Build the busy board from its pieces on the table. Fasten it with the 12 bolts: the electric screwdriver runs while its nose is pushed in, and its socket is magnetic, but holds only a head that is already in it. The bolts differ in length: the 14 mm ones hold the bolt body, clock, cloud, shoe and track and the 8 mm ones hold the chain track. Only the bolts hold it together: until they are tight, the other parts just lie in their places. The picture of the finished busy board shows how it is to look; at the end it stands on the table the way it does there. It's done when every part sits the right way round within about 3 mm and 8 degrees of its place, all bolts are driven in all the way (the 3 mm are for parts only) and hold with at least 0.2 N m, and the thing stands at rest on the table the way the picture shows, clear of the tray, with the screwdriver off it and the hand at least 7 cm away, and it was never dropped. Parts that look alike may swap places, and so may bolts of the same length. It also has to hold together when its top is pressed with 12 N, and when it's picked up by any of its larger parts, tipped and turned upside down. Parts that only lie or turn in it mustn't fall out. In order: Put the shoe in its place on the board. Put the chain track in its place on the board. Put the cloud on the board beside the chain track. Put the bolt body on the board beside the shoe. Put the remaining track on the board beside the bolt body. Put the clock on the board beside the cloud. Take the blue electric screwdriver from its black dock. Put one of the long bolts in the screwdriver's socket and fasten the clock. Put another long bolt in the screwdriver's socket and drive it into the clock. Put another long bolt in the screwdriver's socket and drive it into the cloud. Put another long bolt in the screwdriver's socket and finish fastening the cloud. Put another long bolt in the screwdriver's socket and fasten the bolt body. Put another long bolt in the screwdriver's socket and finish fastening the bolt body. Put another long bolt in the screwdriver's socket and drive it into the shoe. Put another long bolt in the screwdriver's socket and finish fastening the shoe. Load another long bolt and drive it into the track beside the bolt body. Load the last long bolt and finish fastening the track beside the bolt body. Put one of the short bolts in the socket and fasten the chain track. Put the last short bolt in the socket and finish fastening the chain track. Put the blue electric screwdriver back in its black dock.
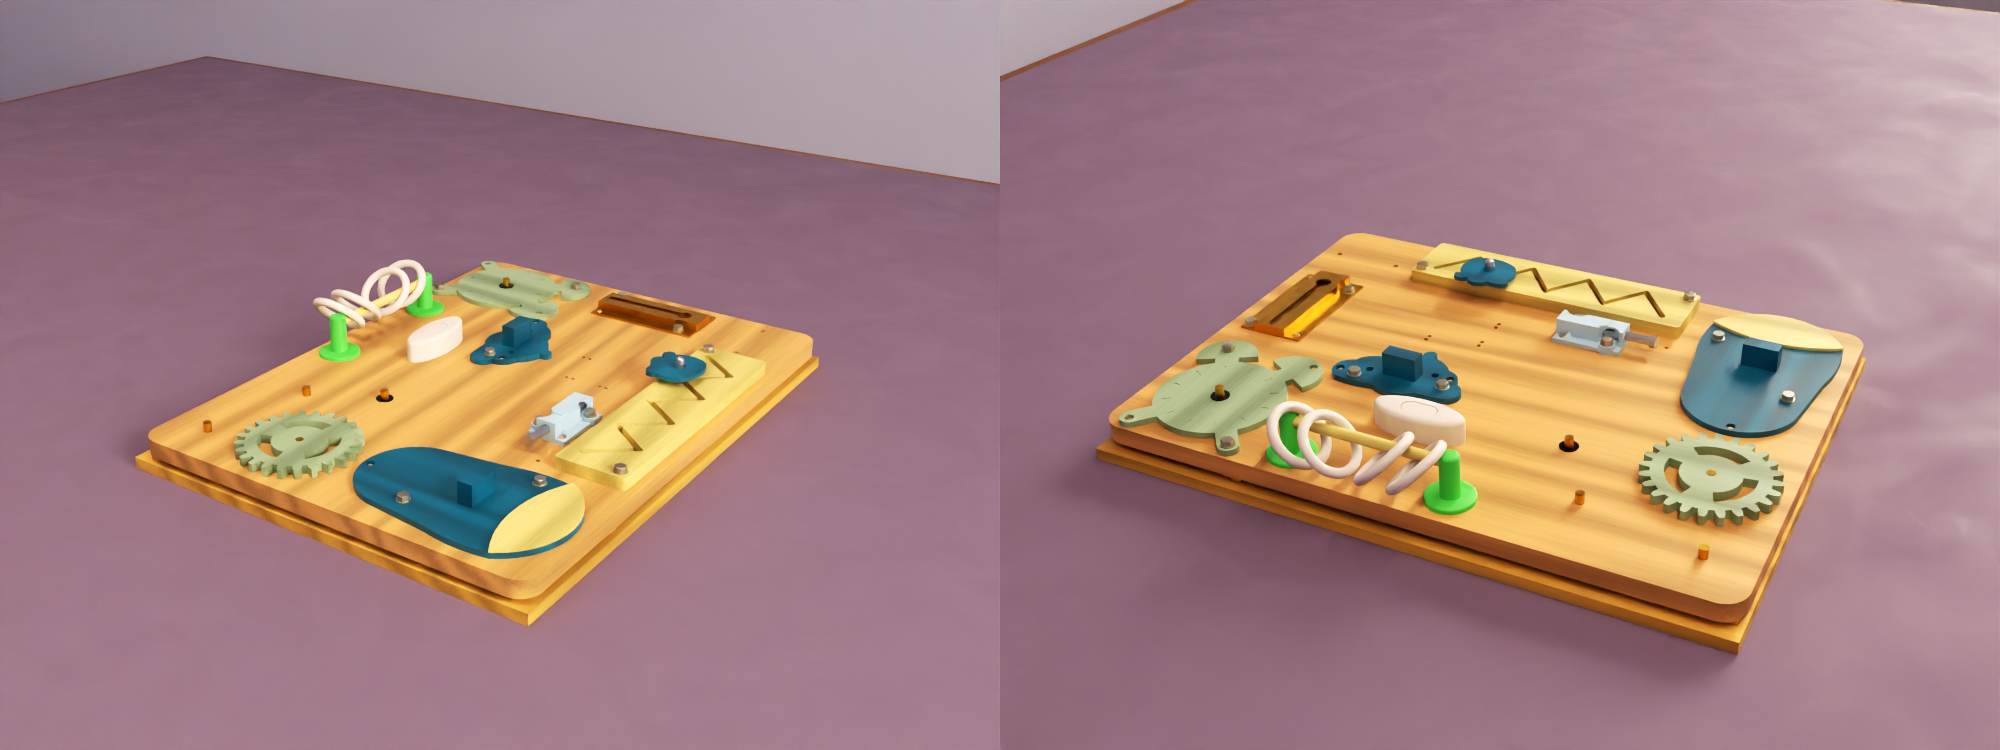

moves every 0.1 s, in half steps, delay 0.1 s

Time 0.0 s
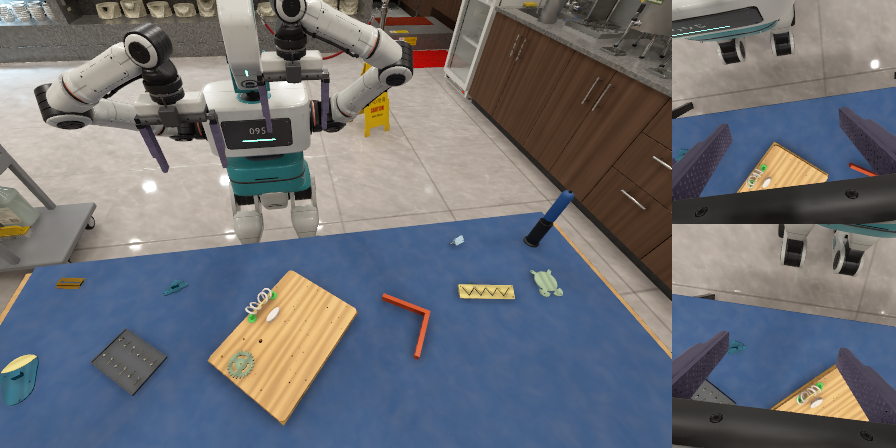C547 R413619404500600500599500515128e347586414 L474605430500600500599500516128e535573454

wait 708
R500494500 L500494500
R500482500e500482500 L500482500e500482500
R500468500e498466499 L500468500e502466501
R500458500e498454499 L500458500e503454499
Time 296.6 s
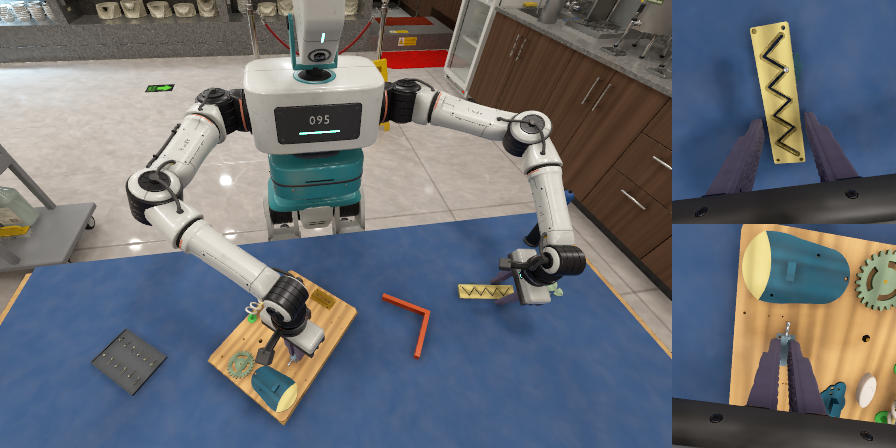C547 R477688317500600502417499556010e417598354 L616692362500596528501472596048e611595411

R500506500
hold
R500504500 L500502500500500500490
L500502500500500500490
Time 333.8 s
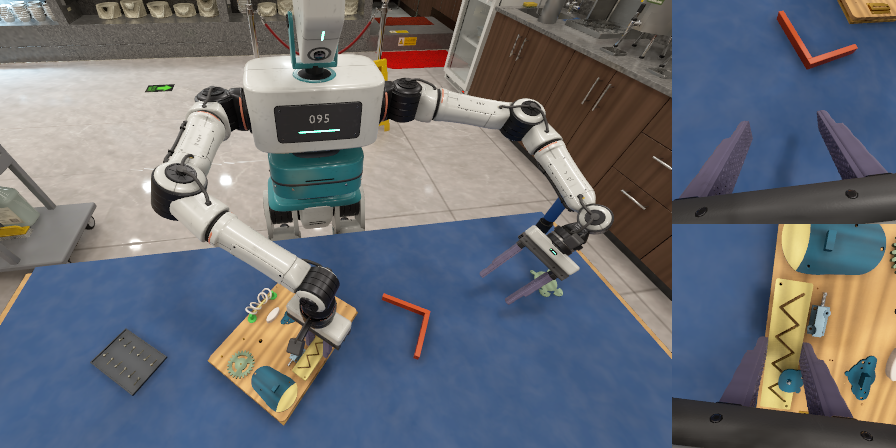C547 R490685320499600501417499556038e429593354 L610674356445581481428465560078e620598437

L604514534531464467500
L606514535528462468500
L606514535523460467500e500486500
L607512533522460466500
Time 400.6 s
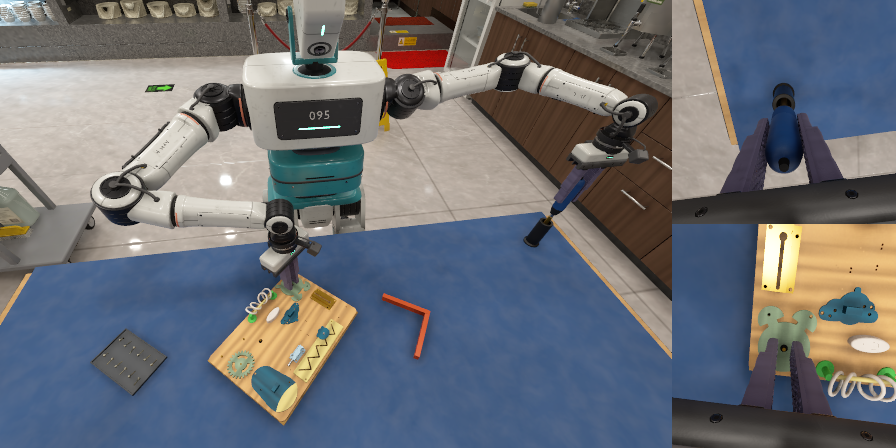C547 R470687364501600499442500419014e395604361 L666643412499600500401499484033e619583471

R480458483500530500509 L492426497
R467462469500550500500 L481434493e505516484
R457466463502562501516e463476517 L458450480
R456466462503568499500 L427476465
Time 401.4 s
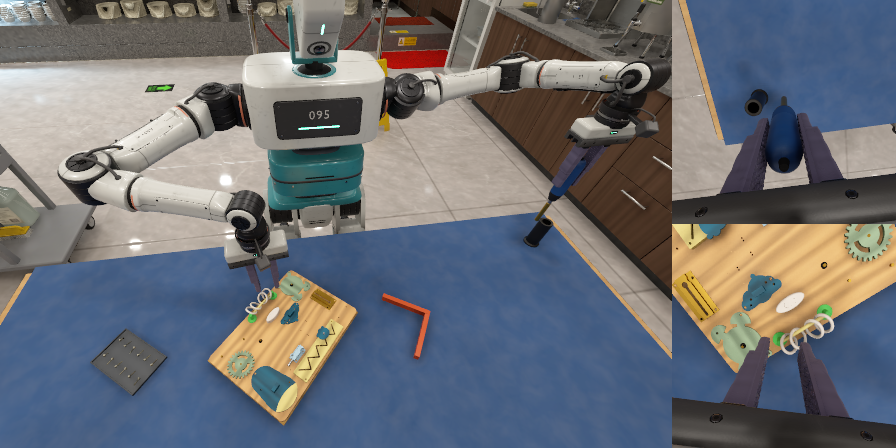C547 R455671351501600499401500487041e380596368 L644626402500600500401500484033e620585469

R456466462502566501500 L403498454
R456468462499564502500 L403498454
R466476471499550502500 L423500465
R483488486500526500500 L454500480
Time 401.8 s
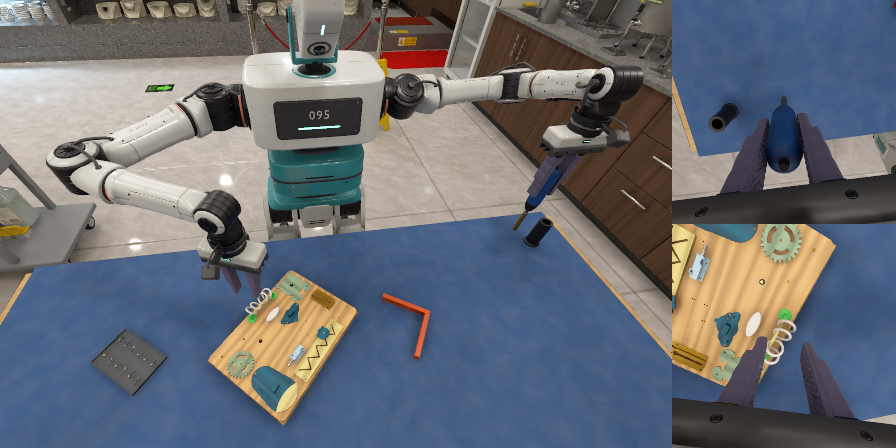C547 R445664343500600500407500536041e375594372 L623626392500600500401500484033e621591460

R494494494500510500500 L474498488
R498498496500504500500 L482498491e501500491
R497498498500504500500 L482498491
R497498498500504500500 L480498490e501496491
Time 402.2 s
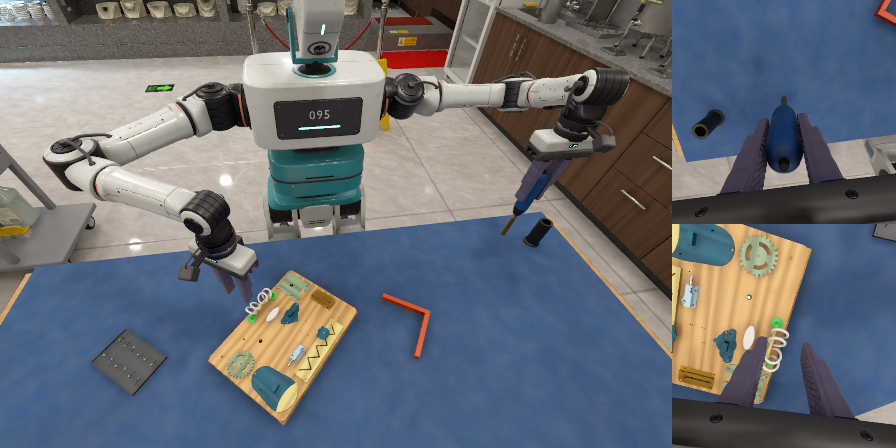C547 R443662341500600500410500544041e375593372 L617626389500600500401500484033e622592457

R497498498500504500500 L482496491
R497498498500506500500 L482498491e501498491
R497500498500506500500 L481498493
R495498497500506500500 L481498493e501498491
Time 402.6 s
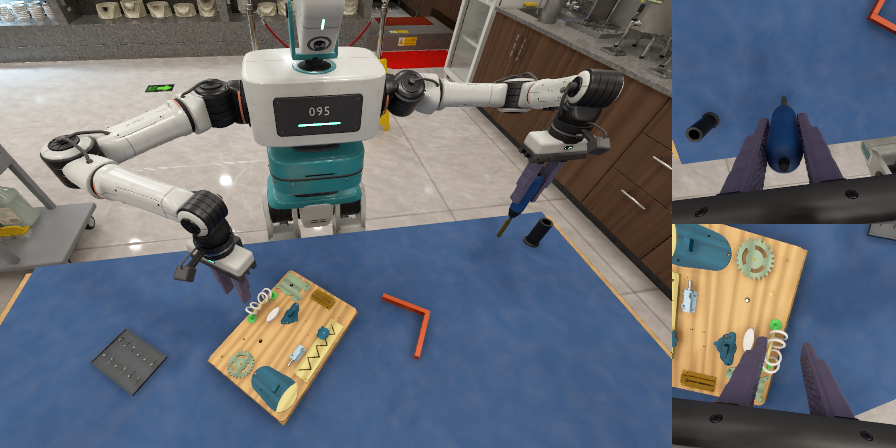C547 R443662341500600500412500548041e375592372 L613625387500600500401500484033e622591455

R495498497e500506500 L474498488e500496486
R498498499500502500500 L445496474e499496464
Re501504498 L416496460e499498440
L406498454e494496427
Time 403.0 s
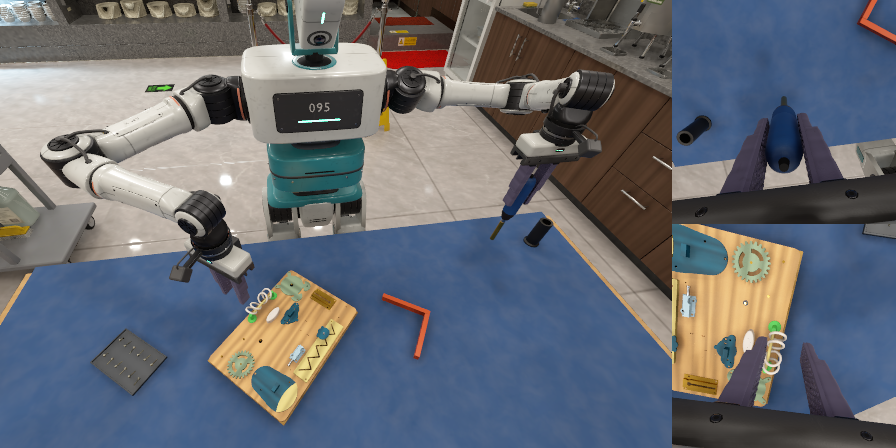C547 R442661340500600500413500550041e374592373 L604625383500600500401500484033e622591447

Re501504498 L403494452e489496417
L403496454e484486421
Re501504498 L407498456e480476428
L405498455e475458432
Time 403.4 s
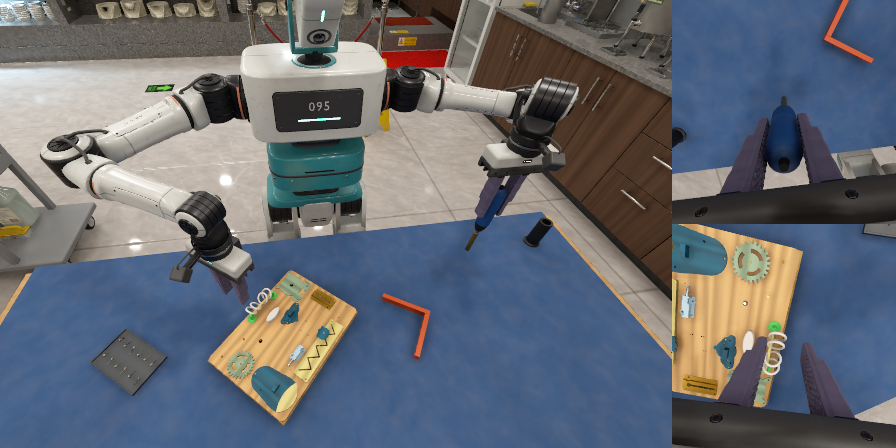C547 R442661340500600500413500550041e375591373 L583625372500600501401500484033e618588429

Re501508498 L405496455e468458432
L408492455499498502500e461456432
R500496500 L414494459
L431496467
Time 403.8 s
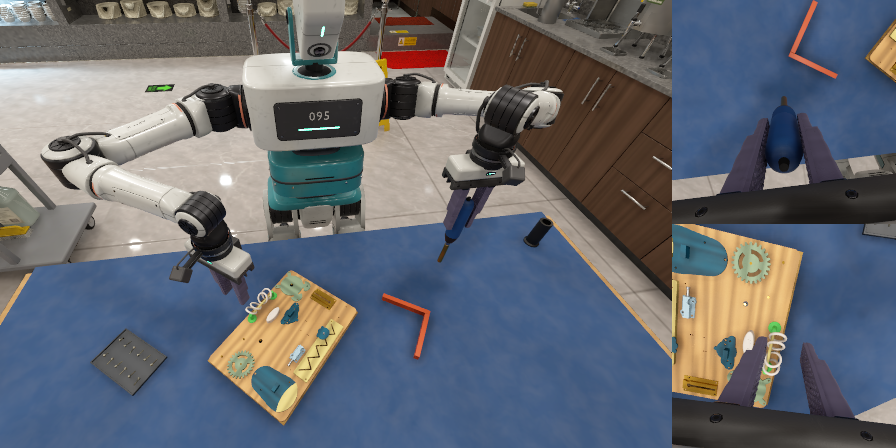C547 R442661340500600500413500550041e374593373 L563625363500600501401500484033e610579413

L453500477
L479500489
L494498498
hold
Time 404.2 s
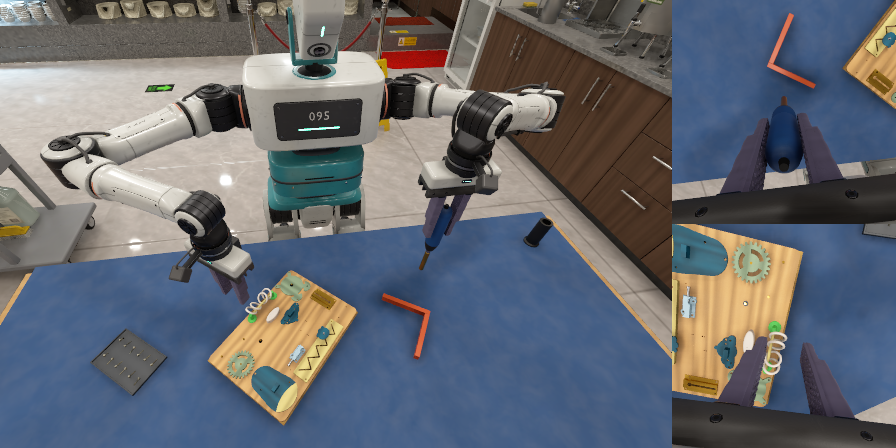C547 R442661340500600500413500550041e374593373 L554625359500600501401500484033e607579408

hold
hold
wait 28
R503500499 L502498501 B499500505
R509500497500498500500 L508498505498498499500 B496500513
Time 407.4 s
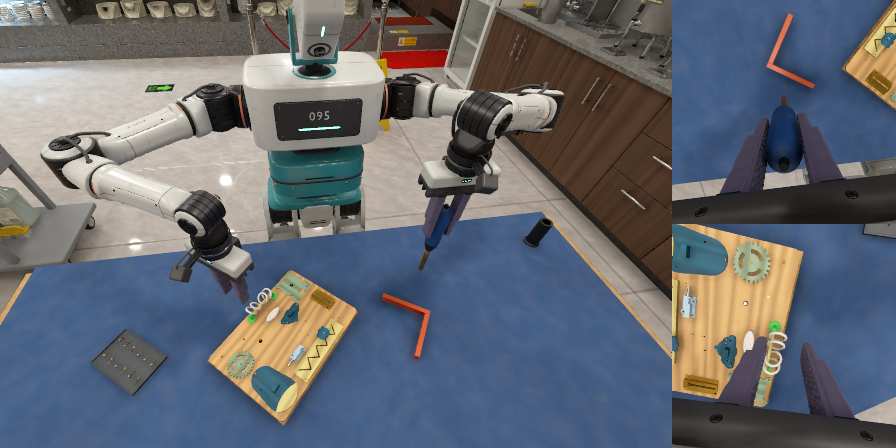C547 R442661340500600500413500550041e375593372 L554625359499600500401500484033e607579409

R520500494499494502500 L517498514498494499500 B494500523
R529498492499492502500 L523498520500492500500 B491500532
R531500492500492500500 L525498523502492501500 B489500541
R532500495500492500500 L524498525500492500500 B487499549
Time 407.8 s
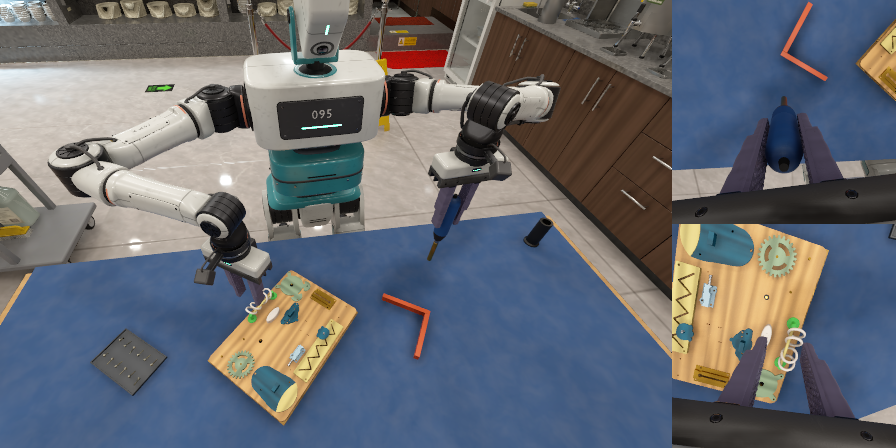C547 R456662339499600500408499539041e388593363 L565625371500600500404500472033e613579429

R531498496500492500500 L523496524500492500500 B485499556
R530498498500494500500 L519498522500494500500 B483499563
R527500498498494499500 L516498522501494498500e507496526 B481499568
R523500501498494499500 L513498520501494498500 B480499573
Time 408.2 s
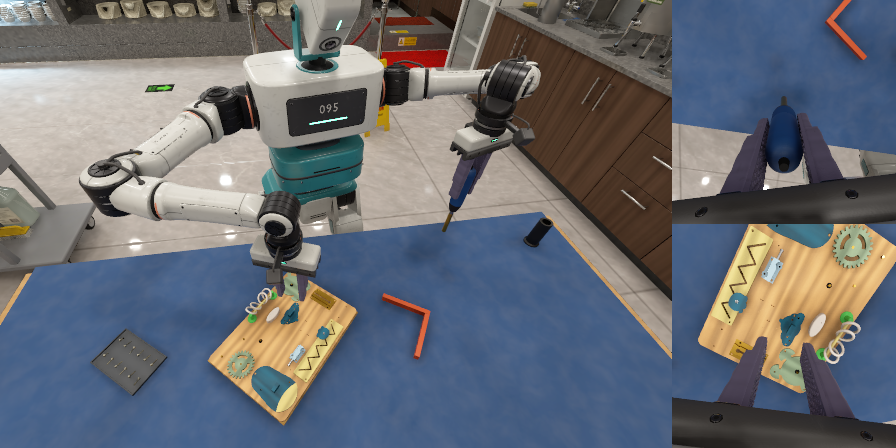C547 R482661343499600501401499516041e411593351 L580625400500600500413500450033e614580468

R519500503 L508496517500496500500 B480498576
R515500503500496500500 L505498515500496500500 B479498578
R511500502 L502498511 B479498580
R508498503 L502496508 B479499580
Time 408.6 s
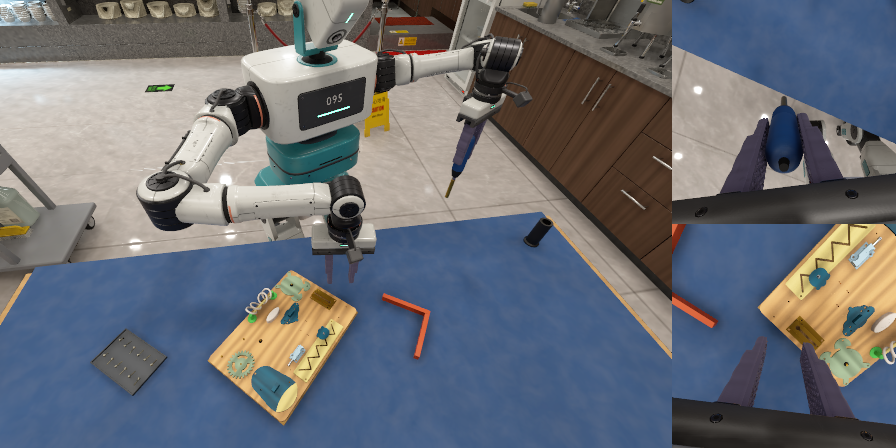C547 R509662356499600500401499489041e439593346 L589625437500600500430500428033e604580511

B479499578
R498500499 L501498498 B479499576
R492500497 L497498493 B480498573
R490500493500502500500 L498498489500502500500 B482498569
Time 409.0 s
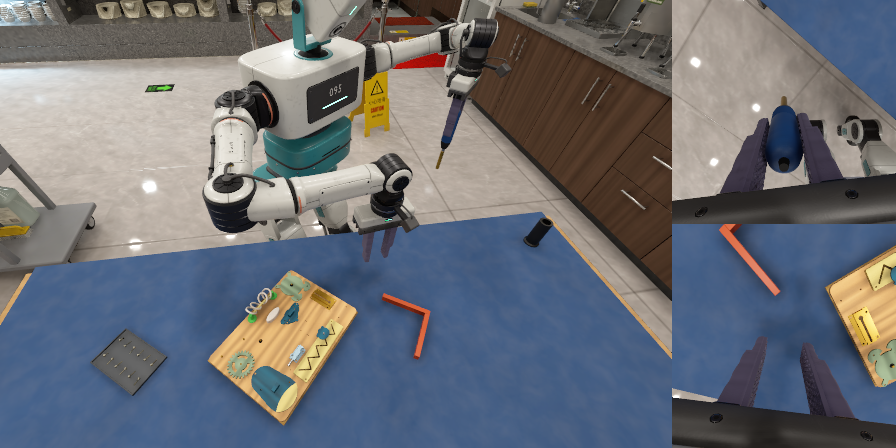C547 R530661374499600500406499466041e462593348 L587625472500600500449500414033e585580547

R488500490500504500500 L498498484 B484499563
R486500489501504498500 L500498481502504501500 B485499556
R482500488501506498500 L500498478500506500500 B487500549
R479502484500506500500 L500498474500506500500 B489500541
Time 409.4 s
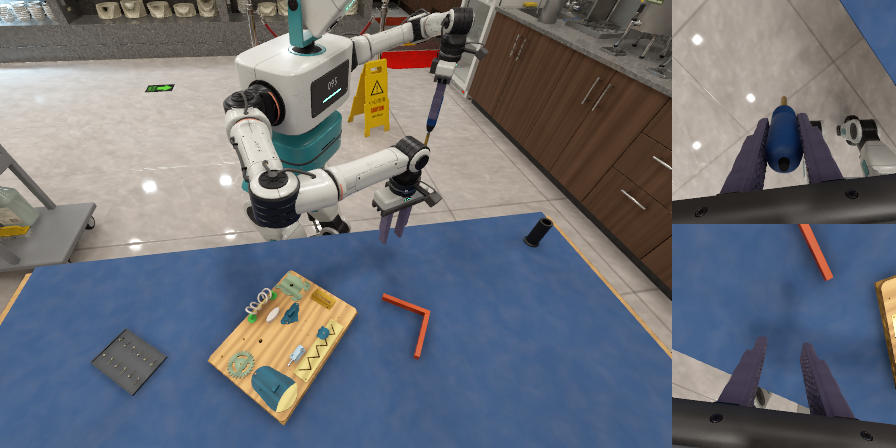C547 R539661389500600500413500451041e476593350 L580625494500600500464500407033e567580567

R479502481500506500500 L504498472500506500500 B491500533
R476500478500508500500 L503498469500508500500 B494500524
R475500477500508500500 L503498466500508500500 B496500514
R475500477500508500500 L504498464500508500500
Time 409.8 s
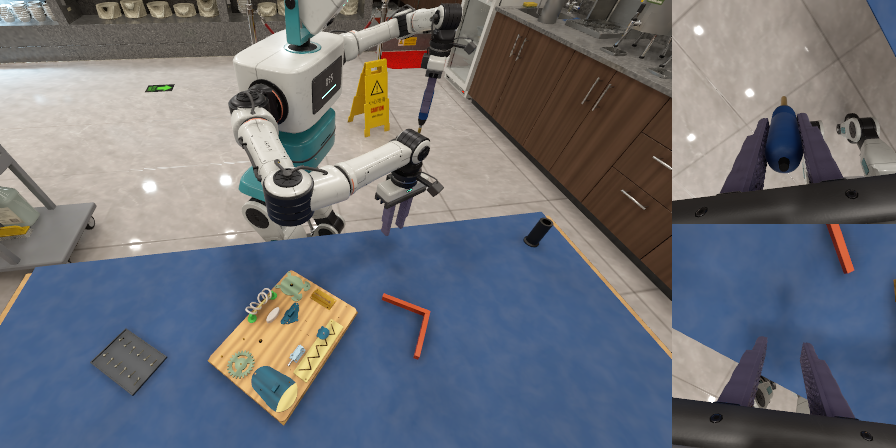C547 R539661393500600500415500448041e477593350 L576625501500600500467500406033e560579570

R473502475500508500500 L505498463500508500500 B498500495
R473500475500508500500 L504498464500508500500 B497500485
R469500478500508500500 L501498465498508499500 B494500476
R468500479500508500500 L501498465499510497500 B491500467
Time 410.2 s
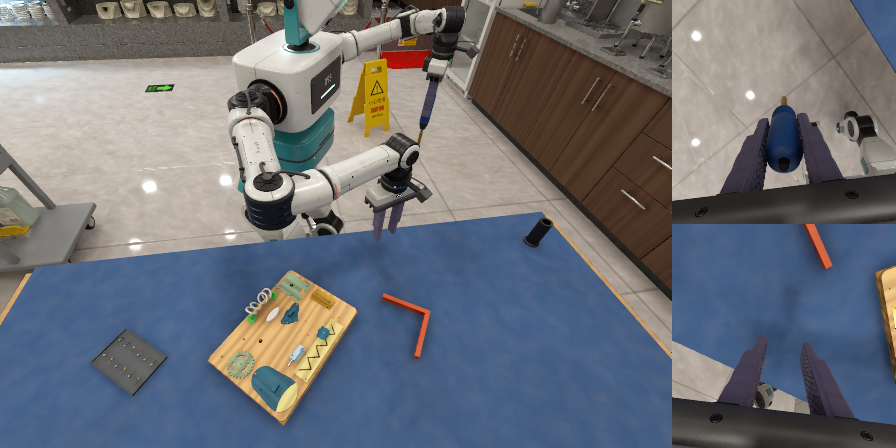C547 R530661386500600500410500456041e462593348 L577625490499600500459500409033e565578560

R470500480500508500500e467492493 L498496466501508498500 B488500459
R471500482502508501500 L497496467500508500500 B486501451
R473500483500508500500 L496498469500508500500 B484501443
R473500487499508502500 L497500472500506500500 B482501437
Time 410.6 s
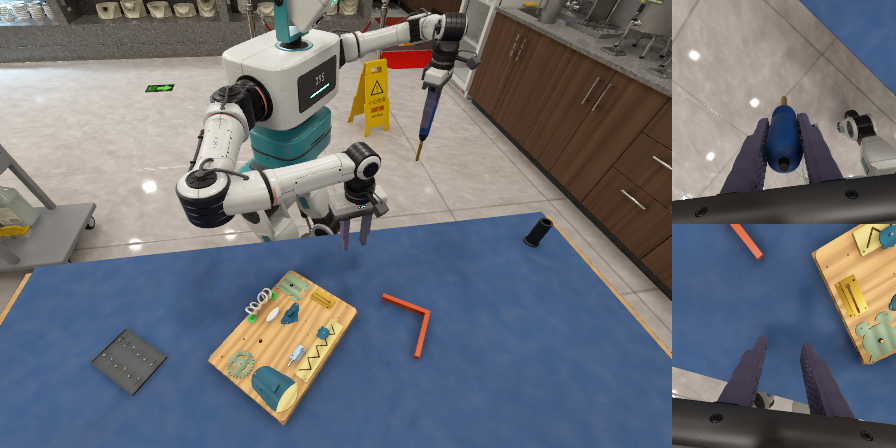C547 R504662377500600500403500474041e429592351 L571625469500600500442500419033e571577538

R473498490500506500500 L493498474498506499500 B481501432
R478498493500506500500 L492496478498506499500 B480501427
R482500495 L493496481 B480501423
R483500496500504500500 L495498485500504500500 B479502422
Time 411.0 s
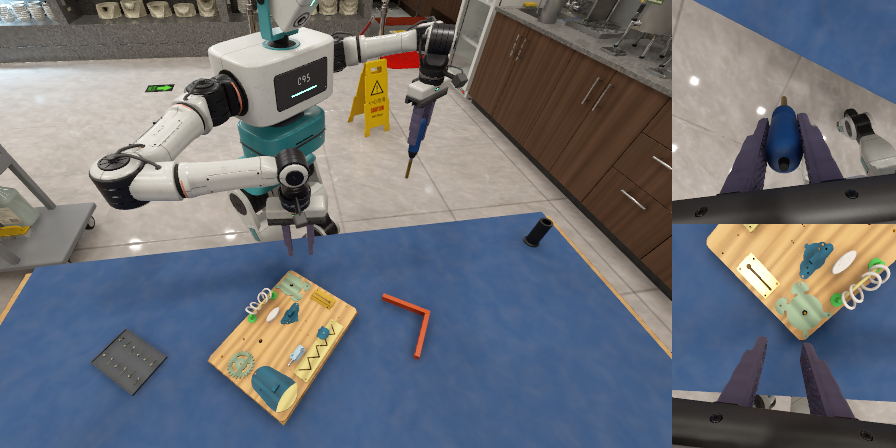C547 R467661372500600500400500500041e388592366 L555625444500600500423500437033e572576511

R489500498 L495498490 B478502421
R494498501 B478502420
L498498499 B479501421
R500500500 L500498500 B479501424
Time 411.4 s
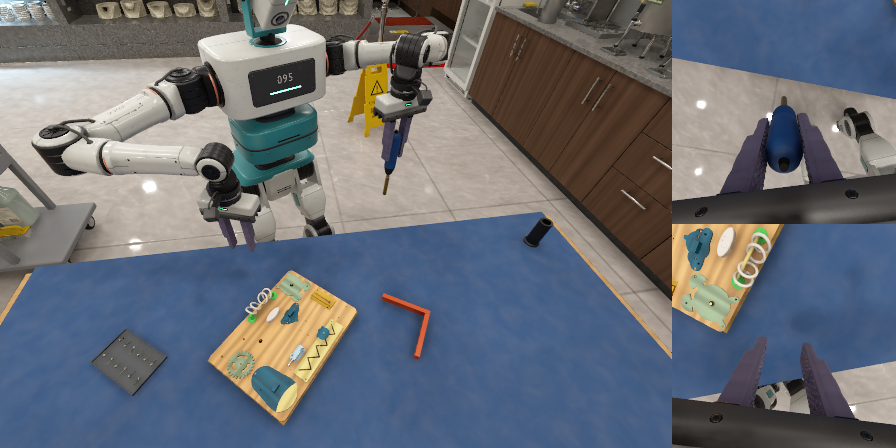C547 R430661378500600500403500526041e352593393 L533625425500600500409500459033e566576486

R506500499 L504498505 B480501428
R512500500500498500500 L508498510498498499500 B481502433
R517500499502496501500 L512498510499496502500 B483501438
R519500496501496503500 L516498513499496502500 B485501444
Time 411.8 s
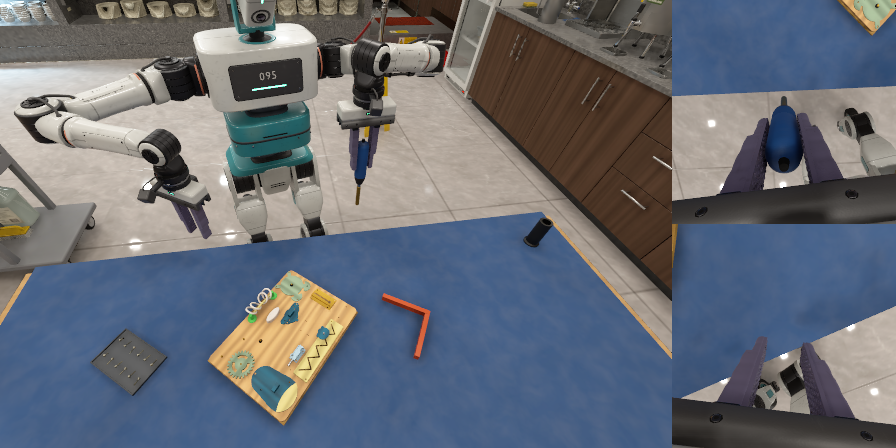C547 R402662391500600500411500545041e330593420 L512625415500600500402500478033e559576470

R520500491499494502500 L517498514500496500500 B487501452
R524500492500494500500 L521498516501494498500 B489501460
R527498491500494500500 L522498517500492500500 B492500468
R528500490500492500500 L525498516500492500500 B494500477
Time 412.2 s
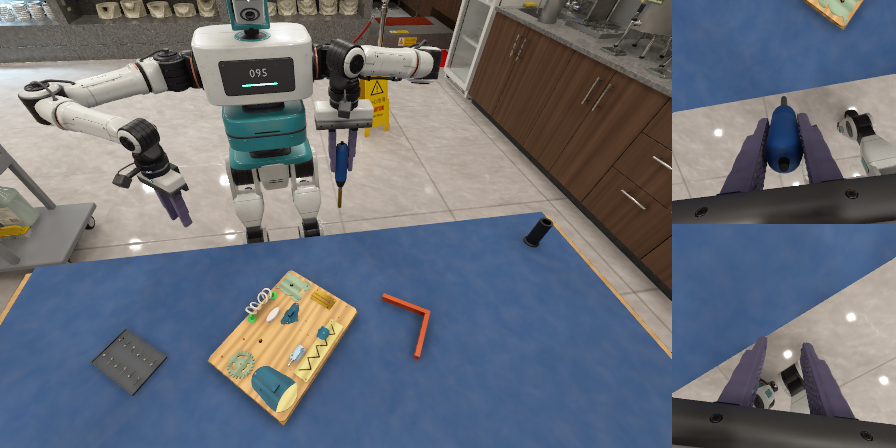C547 R389661400500600500416499554041e322593434 L502625414500600500401500488033e555577463

R530500486500492500500 L527498517502492501500 B496500487
R532500487500492500500 L527498520502492501500 B499500494
R527500491500494500500 L522498517500494500500 B502500494
R510500495 L508500505 B504500486
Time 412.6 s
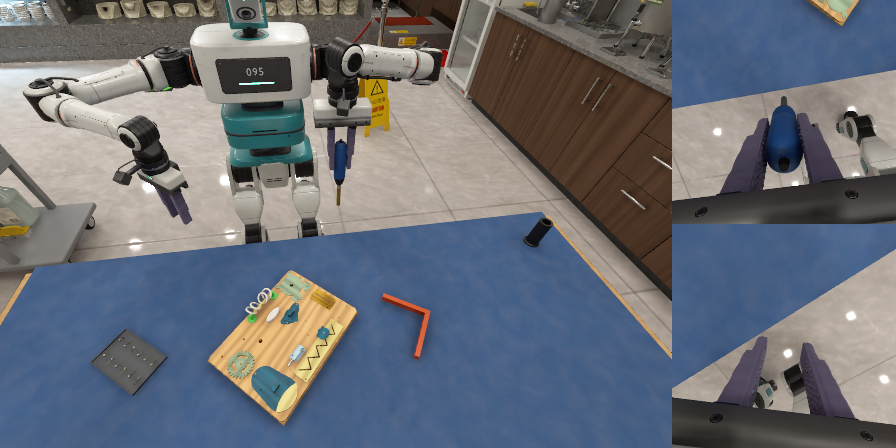C547 R391661400500600500415499552041e325593433 L504625416500600500401500486033e558578465

R489500502500502500500 L493498493501502498500 B506499475
R475500510498506499500 L478498486501506498500 B509499466
R471502512498508499500 L470498483500508500500 B511500458
R474502514500508500500 L472498484500508500500 B513500450
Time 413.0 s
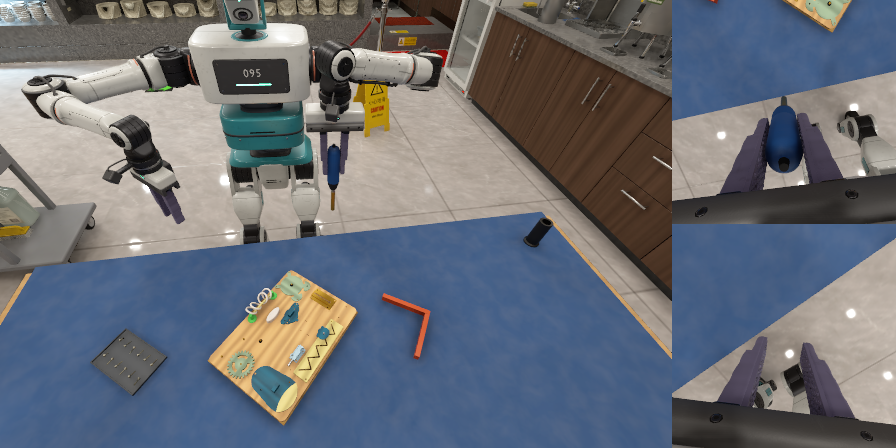C547 R380661402500600500421500561041e315593444 L493625406500600500400500496033e550577446

R476500515502506501500 L475498487499508502500 B515499443
R476500515501506498500 L474498488499506502500 B517499437
R479500515501506498500 L475498491498506499500 B518499431
R483500515500506500500 L480498494498506499500 B519499427
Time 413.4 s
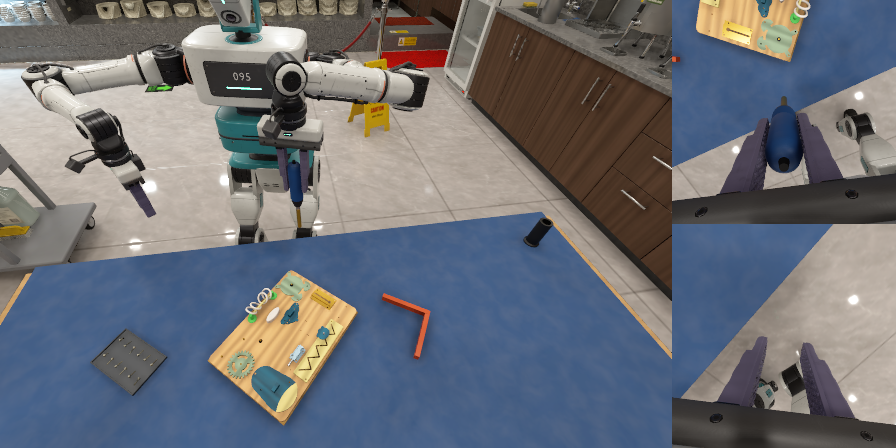C547 R357661411500600500437500578041e302593467 L468625388500600500402500520033e531577415

R486500515 L483498496500504500500 B520499424
R490500512500504500500 L485498497500504500500 B521498422
R492500509 L488498500 B522498420
R494500506502502501500 L492498502 B521498420
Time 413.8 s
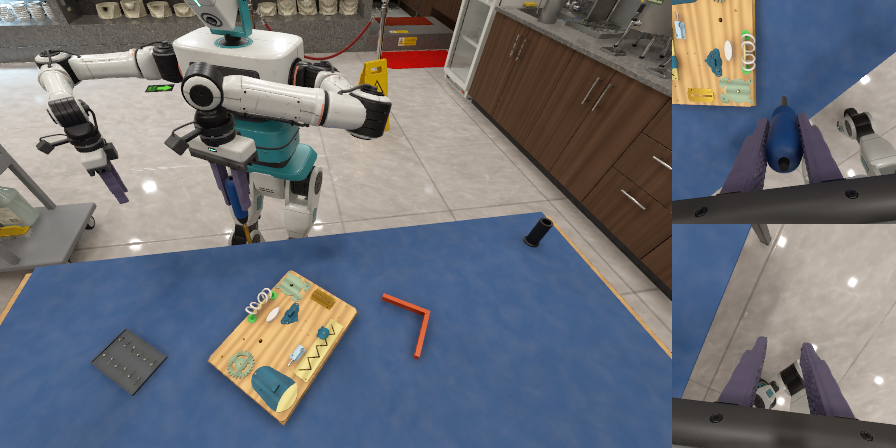C547 R333661427500600500460500592041e295593495 L434625375500600500411500546033e502577385

L497498501 B521499421
R503500499 L503498499 B520499424
R503500495 L506498499 B519499427
R503500492500498500500 L509498501500498500500 B518499431
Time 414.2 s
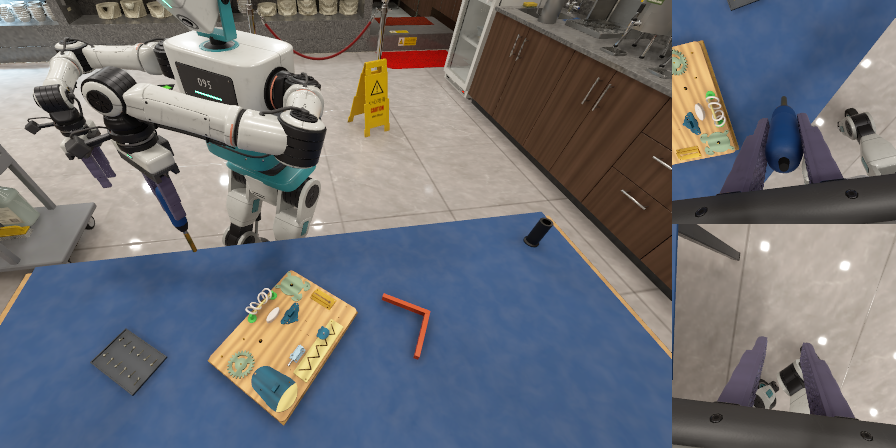C547 R316661444500600501484499599041e295593518 L402625370500600500424500566033e471577364

R504500491500496500500 L513496499 B517499436
R505500484500496500500 L515498495500496500500 B515499443
R506500480500494500500 L519498493502494501500 B513499450
R505498477500494500500 L524498492500494500500 B511499458
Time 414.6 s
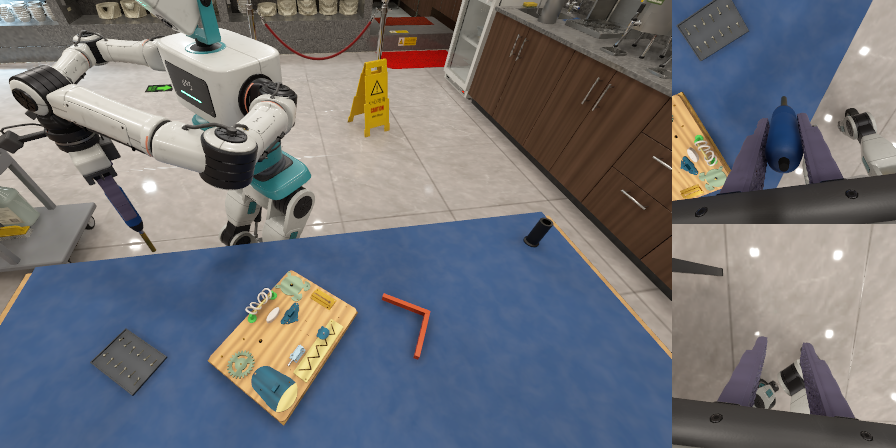C547 R306662458500600501500499600041e298593533 L378625371500600500436500577033e447577353

R505498474500494500500 L525498490499494502500 B509500466
R504500472500492500500e492492471 L526498488500492500500 B507500475
R506500468500492500500 L530498486500492500500 B505500484
R504500467499492502500 L532498487500492500500
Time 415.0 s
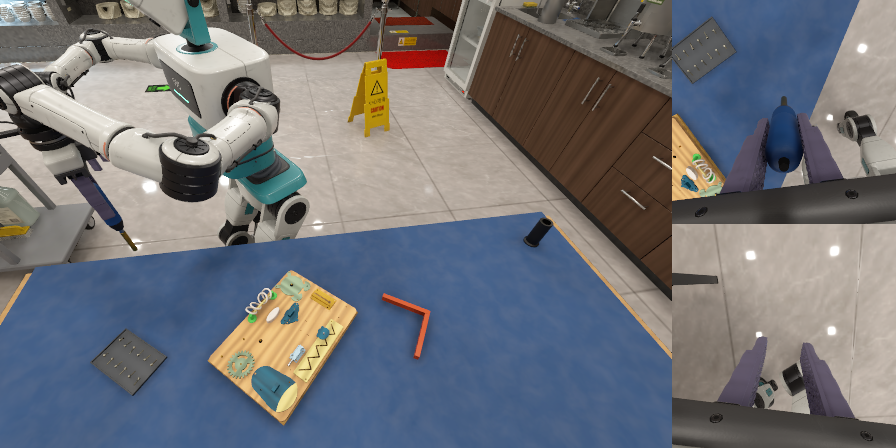C547 R302661461500600501504499600041e298592535 L371624370500600500439500580033e441577348

R507500467500492500500 L532498487500492500500 B501500503
R508498465500492500500 L532496487500492500500 B503500512
R508500465500492500500 L532498487500492500500 B506500522
R507500464500492500500 L533500486501492498500 B509500531
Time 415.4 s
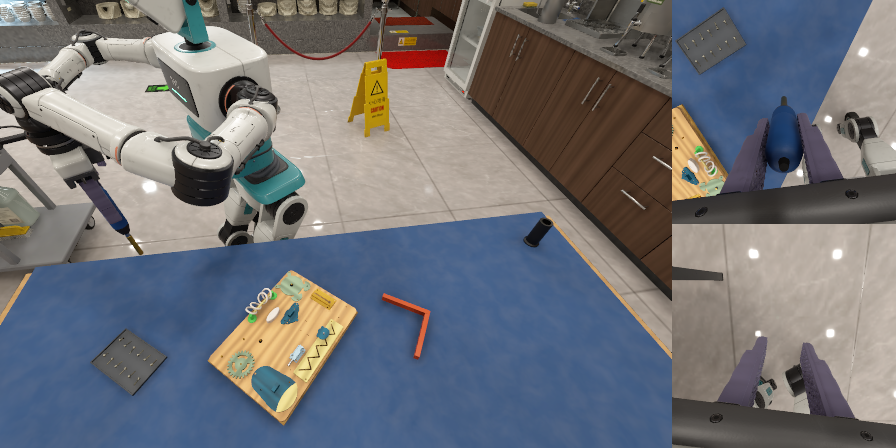C547 R304661450500600501496499600041e294593522 L379624366500600500433500575033e451578347

R508500465500492500500 L534498488501492498500 B511501540
R511500469499492502500 L531498492500492500500 B513501548
R511500472499492502500 L530498493500492500500 B515501556
R510500473500492500500 L528498494500492500500 B517501562
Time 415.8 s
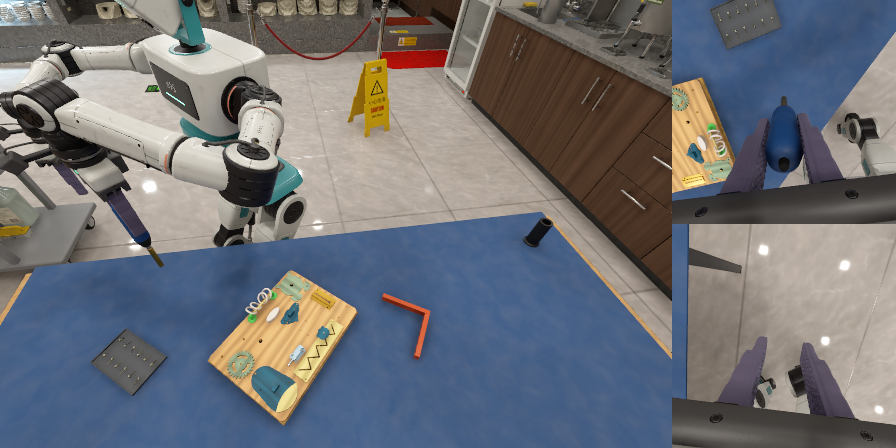C547 R307661424500600501477499597041e285593491 L398625356500600500420500560033e473579350

R511500476500494500500 L524498496500494500500 B519501567
R510500480500494500500 L522498500500494500500 B520501572
R510498485 L521498501 B521501576
R510498488498496499500 L518498502501496498500 B521501578
